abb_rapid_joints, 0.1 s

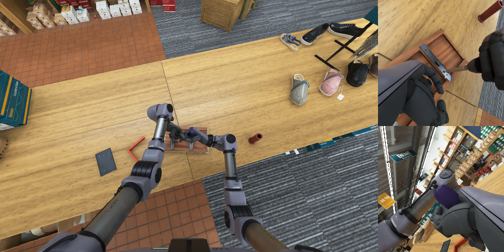R joints 1 -6 90 92 -80 -3, 392 41 995, -46 89 8, 89 45 12, 0, tips 35 64 103, 21 39 66, 5 38 66, -11 34 62, -26 31 59. L joints 30 -11 54 24 -107 -1, 413 61 861, -89 -21 -41, -46 52 72, 3, tips 15 -34 108, 22 -60 109, 5 -43 74, -11 -40 66, -27 -37 59. Torso joints 558. Base. Head 0 69. Camera 216 0 1645, 36 0 -93, 0 -100 0
T_ROB_R: MoveAbsJ [1.3,-5.9,90.0,91.7,-80.3,-3.1], vmax, fine, tool0;
T_ROB_R: g_MoveTo 0.0;
T_ROB_R: Set_thumb [34.9,63.9,102.6];
T_ROB_R: Set_index [21.3,38.9,66.3];
T_ROB_R: Set_middle [5.0,38.0,66.3];
T_ROB_R: Set_ring [-10.8,33.6,62.3];
T_ROB_R: Set_little [-25.7,31.2,59.3];
T_ROB_L: MoveAbsJ [30.0,-11.1,53.7,24.0,-107.3,-1.0], vmax, fine, tool0;
T_ROB_L: g_MoveTo 2.6;
T_ROB_L: Set_thumb [15.1,-33.8,108.0];
T_ROB_L: Set_index [22.0,-59.6,109.3];
T_ROB_L: Set_middle [5.0,-43.3,73.9];
T_ROB_L: Set_ring [-11.3,-40.3,65.6];
T_ROB_L: Set_little [-27.0,-37.4,59.4];
Set_torso [557.9];
Set_base [0.0,0.0,0.0];
Set_head [0.0,68.7];

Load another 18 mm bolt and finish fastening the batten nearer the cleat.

T_ROB_R: MoveAbsJ [1.4,-5.8,89.5,91.5,-80.3,-3.7], vmax, fine, tool0;
T_ROB_R: Set_thumb [34.5,65.3,101.6];
T_ROB_R: Set_index [21.3,44.9,59.3];
T_ROB_R: Set_middle [6.0,47.0,58.3];
T_ROB_R: Set_ring [-10.8,41.6,53.4];
T_ROB_R: Set_little [-26.7,40.1,47.1];
T_ROB_L: MoveAbsJ [30.1,-11.1,53.6,24.0,-107.3,-1.0], vmax, fine, tool0;
T_ROB_L: g_MoveTo 3.1;
T_ROB_L: Set_thumb [15.0,-33.9,108.0];
T_ROB_L: Set_index [22.3,-59.3,109.3];
T_ROB_L: Set_middle [5.0,-43.3,74.0];
T_ROB_L: Set_ring [-11.4,-40.3,65.7];
T_ROB_L: Set_little [-27.0,-37.4,59.5];
Set_base [0.0,-0.2,0.0];
